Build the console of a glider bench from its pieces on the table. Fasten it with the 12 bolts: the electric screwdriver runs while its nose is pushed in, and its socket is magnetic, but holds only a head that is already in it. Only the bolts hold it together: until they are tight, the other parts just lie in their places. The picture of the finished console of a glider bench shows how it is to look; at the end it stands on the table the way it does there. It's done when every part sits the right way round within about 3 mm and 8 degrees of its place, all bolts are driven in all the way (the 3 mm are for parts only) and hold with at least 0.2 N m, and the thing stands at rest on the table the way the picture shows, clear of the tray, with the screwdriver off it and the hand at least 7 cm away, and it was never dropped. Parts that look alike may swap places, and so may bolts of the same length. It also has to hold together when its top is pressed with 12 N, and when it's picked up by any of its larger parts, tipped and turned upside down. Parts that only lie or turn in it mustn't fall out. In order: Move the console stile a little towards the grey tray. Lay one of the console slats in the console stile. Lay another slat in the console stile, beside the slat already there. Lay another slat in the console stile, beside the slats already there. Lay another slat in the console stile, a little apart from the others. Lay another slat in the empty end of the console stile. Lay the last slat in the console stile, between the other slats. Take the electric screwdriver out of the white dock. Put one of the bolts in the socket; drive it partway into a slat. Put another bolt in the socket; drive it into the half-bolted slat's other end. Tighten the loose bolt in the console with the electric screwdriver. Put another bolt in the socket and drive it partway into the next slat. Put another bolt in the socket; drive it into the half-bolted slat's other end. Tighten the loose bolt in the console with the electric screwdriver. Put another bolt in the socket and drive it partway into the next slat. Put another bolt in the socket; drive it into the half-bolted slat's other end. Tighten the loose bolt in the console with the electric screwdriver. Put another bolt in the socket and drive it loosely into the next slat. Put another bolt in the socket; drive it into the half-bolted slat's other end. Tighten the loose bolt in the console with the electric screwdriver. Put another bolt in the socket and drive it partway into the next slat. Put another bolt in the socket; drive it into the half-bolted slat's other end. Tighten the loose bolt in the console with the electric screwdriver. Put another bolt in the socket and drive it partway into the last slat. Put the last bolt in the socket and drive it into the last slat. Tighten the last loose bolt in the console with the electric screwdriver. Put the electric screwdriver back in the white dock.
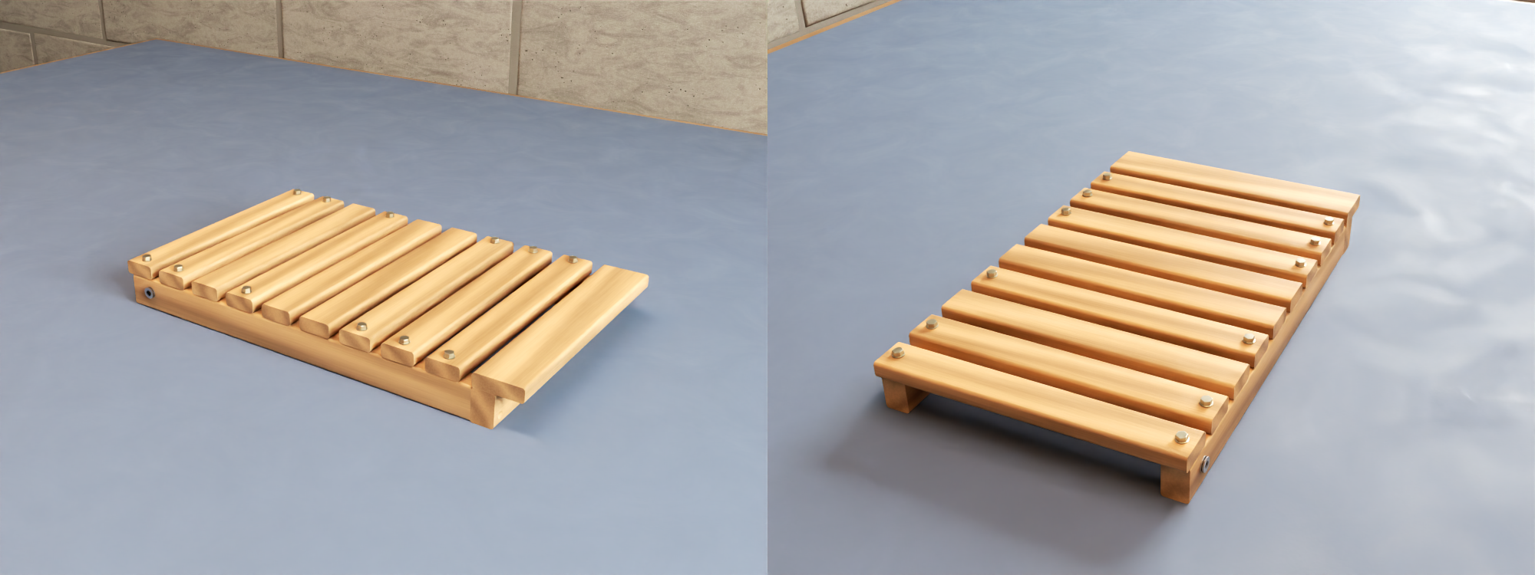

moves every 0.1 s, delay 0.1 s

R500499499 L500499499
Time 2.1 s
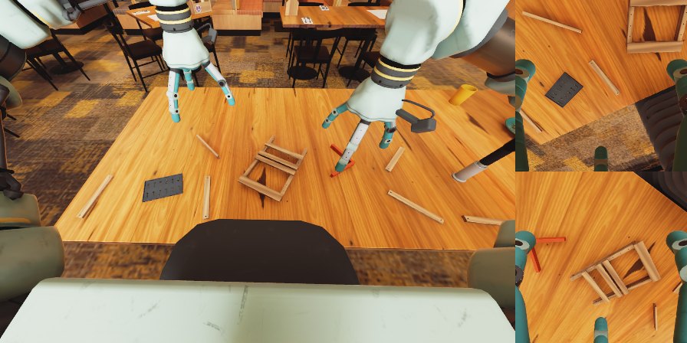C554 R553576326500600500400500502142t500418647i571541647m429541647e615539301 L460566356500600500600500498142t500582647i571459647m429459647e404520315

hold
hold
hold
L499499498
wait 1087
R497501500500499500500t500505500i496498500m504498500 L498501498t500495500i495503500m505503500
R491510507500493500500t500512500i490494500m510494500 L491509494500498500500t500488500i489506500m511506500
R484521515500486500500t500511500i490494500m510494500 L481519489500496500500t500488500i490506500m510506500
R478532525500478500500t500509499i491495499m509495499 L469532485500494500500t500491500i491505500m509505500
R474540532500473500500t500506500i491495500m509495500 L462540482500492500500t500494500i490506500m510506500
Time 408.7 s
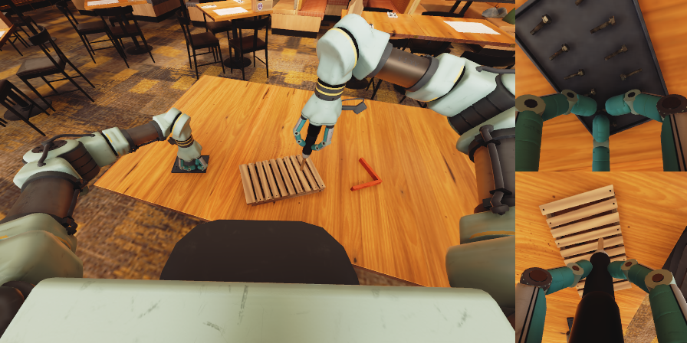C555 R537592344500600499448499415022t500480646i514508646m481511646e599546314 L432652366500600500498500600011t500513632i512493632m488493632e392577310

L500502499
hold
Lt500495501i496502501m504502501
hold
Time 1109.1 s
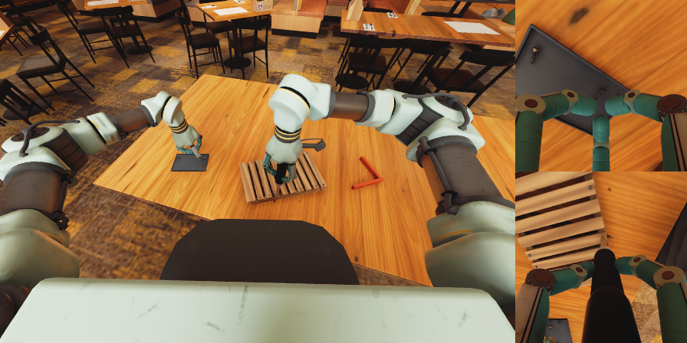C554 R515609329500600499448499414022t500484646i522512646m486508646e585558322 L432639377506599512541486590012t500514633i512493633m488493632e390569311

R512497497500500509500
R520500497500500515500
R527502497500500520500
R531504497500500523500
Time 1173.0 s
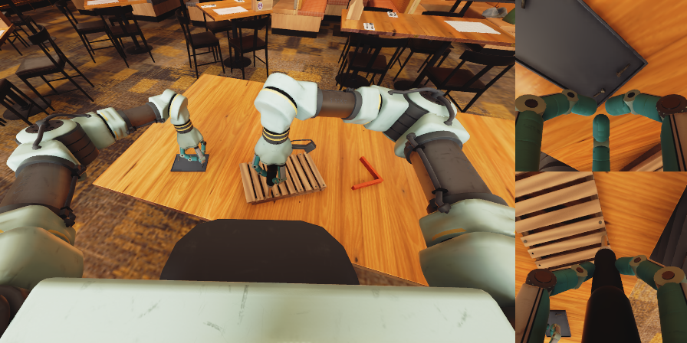C554 R508608327499600501448500415021t500485646i522513646m487508646e577557324 L437640367510599489535507593011t500514633i512493633m488493633e395567315

Rt502518490
Rt502518490
Rt502518490
Rt502518490
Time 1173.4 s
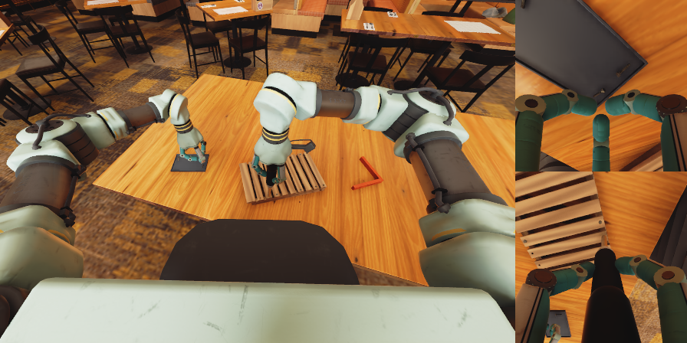C554 R507608327499600500448500415021t500485646i522513646m487508646e577557324 L437640367510599489535507593011t500514633i512493633m488493633e395567315

Rt502518490
Rt502518490
Rt502518491
Rt502518491
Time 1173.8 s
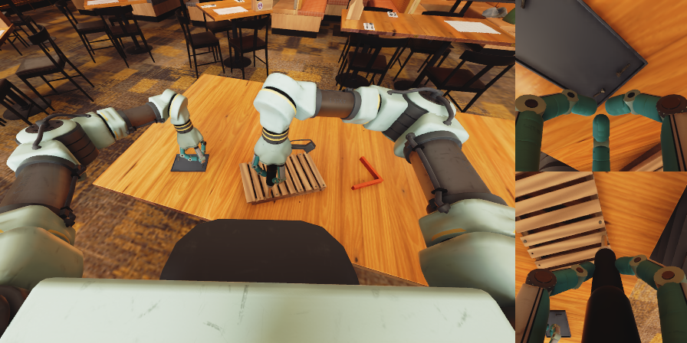C554 R507608327499600500448500415021t500485646i522513646m487508646e577557324 L437640367510599489535507593011t500514633i512493633m488493633e395567315

Rt502518490
R501501498t502518490
R503498498500500501500t502518490
R506495499500500503500t502518490
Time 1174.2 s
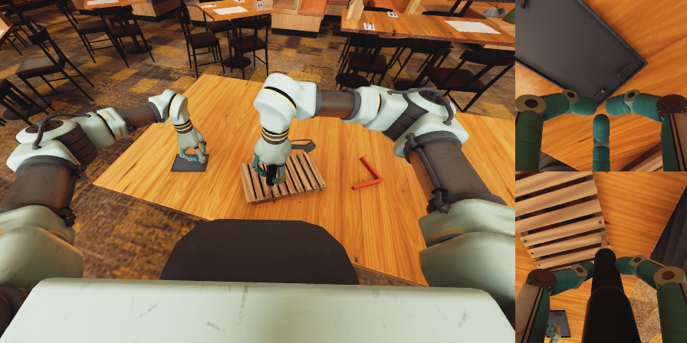C554 R507608327499600501448500415022t500485646i522512646m487508646e577557324 L437640367510599489535507593011t500514633i512493633m488493633e395567315

R514495499500500509500t502518490
R521497499500500515500t502518490
R527499499500500520500t502518490
R530501499499500522500t502518490
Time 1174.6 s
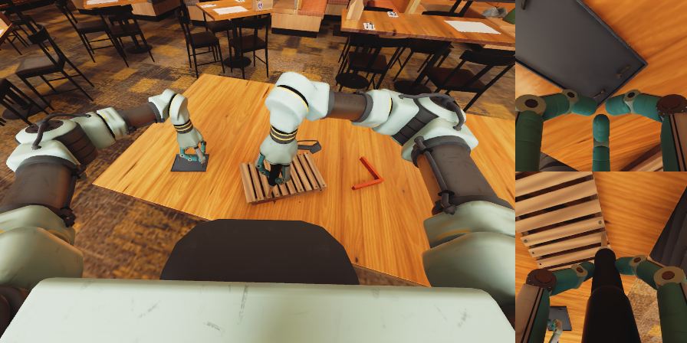C555 R513607327485599500449493415022t500485646i522513646m487508646e590562319 L437640367510599489535507593011t500514633i512493633m488493633e395567314

R530503499499500523500t502518490
R529503499500500523500t502518490i472485483
R525501499500500520500t502518490
R519497499500500514500t502518490
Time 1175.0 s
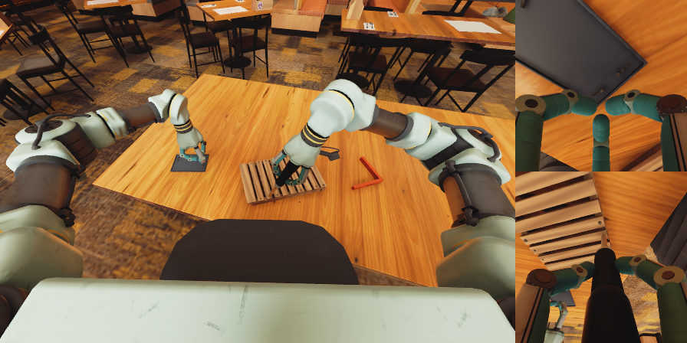C555 R520609327463593499452481415022t500485646i522512646m487508646e608574306 L437640367510599489535507593011t500514633i512493633m488493633e395567315

R510490499500500506500t502518490
R501482499500500497500t502518490
R491475498500500488500t502518490
R482471498500500482500t502518490
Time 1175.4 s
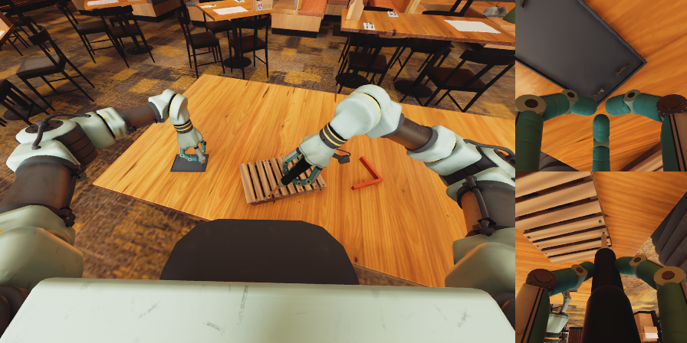C554 R523606327458591500453478415022t500485646i522513646m487508646e609572305 L437640367510599489535507593011t500514633i512493633m488493633e394567315

R473472498501500478500t502518490
R468476498501500476500t502518490
R464483498501500475500t502518490
R464488498501500477500t502518490
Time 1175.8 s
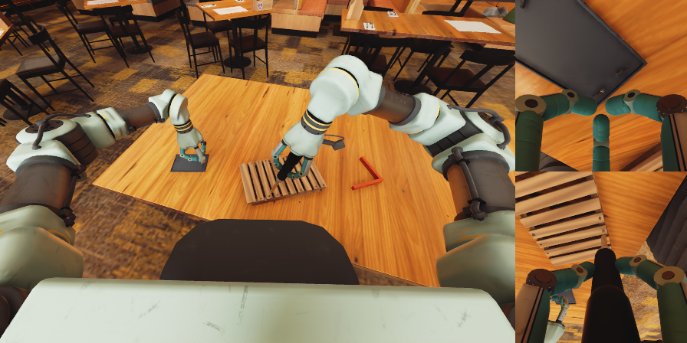C555 R514597326485599500449492414022t500485646i522513646m487508646e590556319 L437640367510599489535507593011t500514633i512493633m488493633e395567315

R474492498501500484500t502518490
Rt502518490
R497497498500500497500t502518490
Rt502518490
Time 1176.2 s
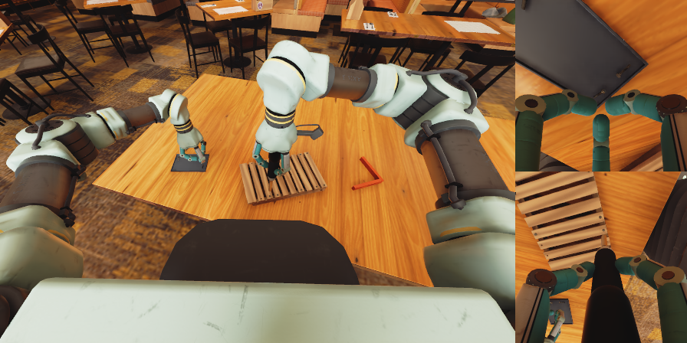C555 R508596326499600501448500414021t500485646i522513646m487508646e578548324 L438640367510599489535507593011t500514633i512493633m488493633e395567315

R502498499500500500500t502518490
Rt502518490
R500498499t502518490
Rt502518490
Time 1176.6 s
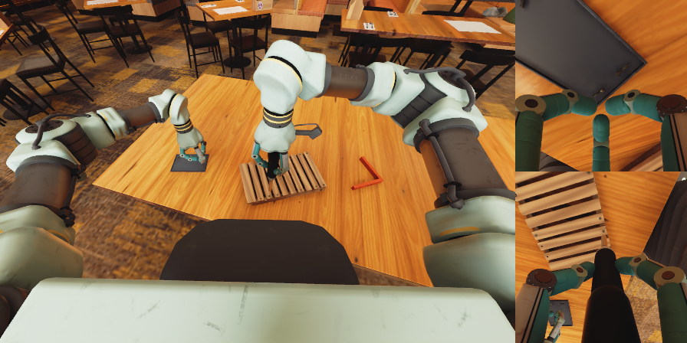C555 R508596326499600500448500414021t500485646i522513646m487508646e577548324 L437640367510599489535507593011t500514633i512493633m488493633e395567315

Rt502518490
Rt502518490
Rt502518490
Rt502518490
Rt502518490
Rt502518490
Rt502518490
Rt502518490
Rt502518490
Rt502518490
Rt502518490m523490485
Rt502518490
Rt502518490
Rt502518490
Rt502518490
Rt502518490
Rt502518490
Rt502518490
Rt502518490
Rt502518490
Rt502518490
Rt502518490
Rt502518490
Rt502518490
Rt502518490
Rt502518490
Rt502518490
Rt502518490
Rt502518490
Rt502518490
Rt502518490
Rt502518490
Rt502518490
Rt502518490
Rt502518490
Rt502518490
Rt502518490
Rt502518490
Rt502518490
Rt502518490
Rt502518490
Rt502518490
Rt502518490
Rt502518490
Rt502518490
Rt502518490
Rt502518490
Rt502518490
Rt502518490
Rt502518491i472484483
Rt502518491
Rt502518490
Rt502518490
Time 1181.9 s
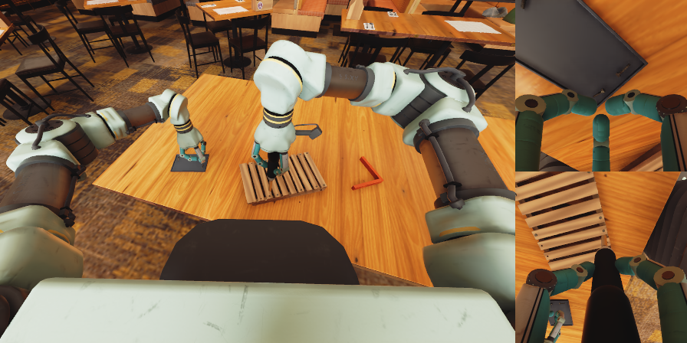C555 R508596326499600501448500414022t500485646i522513646m487508646e577548324 L437640367510599489535507593011t500514633i512493633m488493633e395567315

Rt502518490
Rt502518490
Rt502518490m523491486
Rt502518490
Rt502518490
Rt502518490
Rt502518490
Rt502518490
Rt502518490
Rt502518490
Rt502518490
Rt502518490
Rt502518490
Rt502518490
Rt502518490
Rt502518490
Rt502518490
Rt502518490
Rt502518490
Rt502518490
Rt502518490
Rt502518490
Rt502518490
Rt502518490
Rt502518490
Rt502518490
Rt502518490
Rt502518490
Rt502518490
Rt502518490
Rt502518490
Rt502518490
Rt502518490
Rt502518490
Rt502518490
Rt502518490
Rt502518490
Rt502518490
Rt502518490
Rt502518490
Rt502518490 L501505497500499501500
Rt502518490 L502515494
Rt502518490 L503523493500499501500
Rt502518490 L503524494
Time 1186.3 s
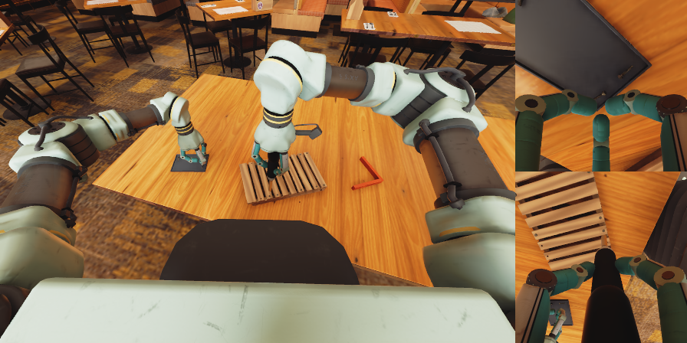C555 R508596326499600501448500414022t500485646i522513646m487508646e577548324 L438644366509599489534507594011t500514633i512493633m488493633e395570314

Rt502518490 L502518496
Rt502518490 L502511498
Rt502518490 L501507499
Rt502518490 L501505499
